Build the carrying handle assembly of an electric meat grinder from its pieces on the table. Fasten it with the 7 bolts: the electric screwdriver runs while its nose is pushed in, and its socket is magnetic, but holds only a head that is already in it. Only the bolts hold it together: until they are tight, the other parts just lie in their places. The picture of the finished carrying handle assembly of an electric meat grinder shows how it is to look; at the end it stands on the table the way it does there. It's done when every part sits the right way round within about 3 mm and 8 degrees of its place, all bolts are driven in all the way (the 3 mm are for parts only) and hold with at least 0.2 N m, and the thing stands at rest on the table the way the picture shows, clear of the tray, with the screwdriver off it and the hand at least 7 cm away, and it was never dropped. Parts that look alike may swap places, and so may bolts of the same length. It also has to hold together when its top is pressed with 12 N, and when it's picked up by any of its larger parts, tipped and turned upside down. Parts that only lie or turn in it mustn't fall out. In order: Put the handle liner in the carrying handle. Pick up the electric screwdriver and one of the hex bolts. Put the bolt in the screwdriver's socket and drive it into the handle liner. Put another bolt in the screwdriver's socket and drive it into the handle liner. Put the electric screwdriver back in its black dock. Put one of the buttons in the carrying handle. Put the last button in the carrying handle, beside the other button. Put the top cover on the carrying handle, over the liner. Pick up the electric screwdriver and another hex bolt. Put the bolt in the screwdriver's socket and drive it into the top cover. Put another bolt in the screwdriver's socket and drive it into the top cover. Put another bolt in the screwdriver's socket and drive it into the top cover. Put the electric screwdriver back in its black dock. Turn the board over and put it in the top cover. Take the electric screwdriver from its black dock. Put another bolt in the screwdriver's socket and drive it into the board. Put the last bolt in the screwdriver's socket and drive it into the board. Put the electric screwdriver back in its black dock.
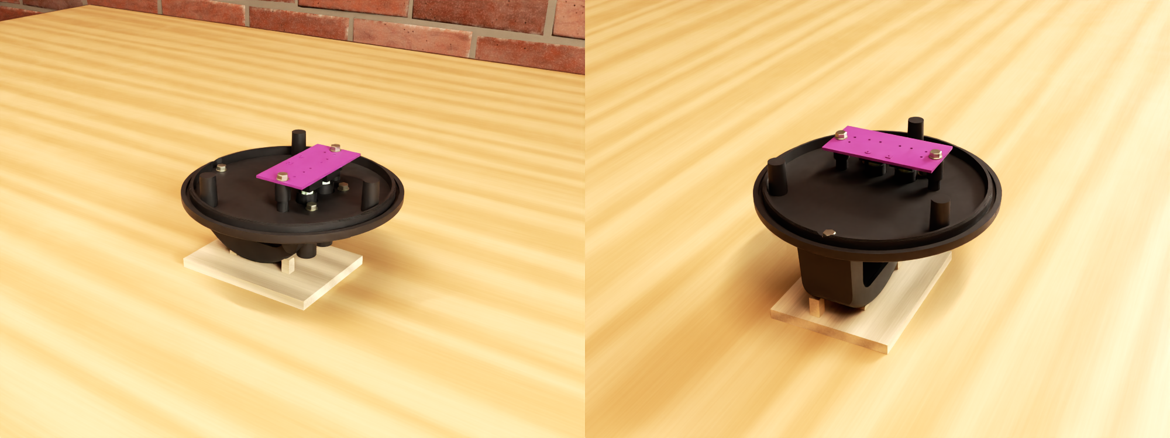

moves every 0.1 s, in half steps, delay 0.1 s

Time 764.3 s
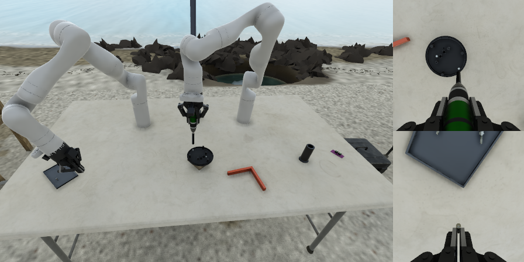C539 R378666393528595509494492599002e392540428 L500626425498600507401498511030e568528454

R556494507484444473500
R554492507482446473500
R554492507480446473500
R556494505480446471500
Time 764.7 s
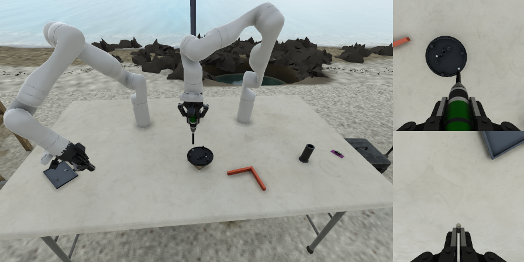C539 R387665394540591512457506590002e387541429 L500626425498600507401498511030e568528454

R552494507478448471500
R554494507476450470500
R552492507474452470500
R554494509472452470500
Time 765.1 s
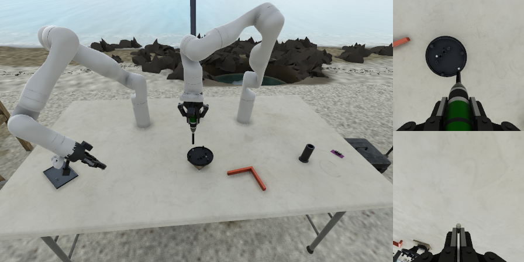C539 R399664394554582517428535559002e380544429 L500626425498600507401498511030e568528454

R554494507470454470500
R554492507470456468500
R554492507468456468500
R552494507466458468500
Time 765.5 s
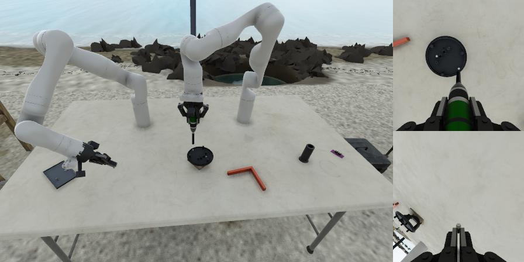C539 R411664394565573520424562522002e373549430 L500626425498600507401498511030e568528454

R554492505464460466500
R552494507464462466500
R554492507462462466500
R552492505460464465500
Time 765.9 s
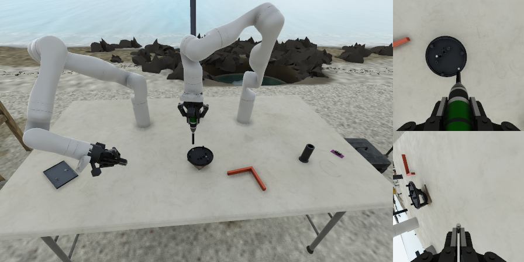C539 R421663394574563523439578486002e368553429 L500626425498600507401498511030e568528454

R552494505460466465500
R554492505458468465500
R556492505458468465500
R554492505456470463500 L496496496500502500500
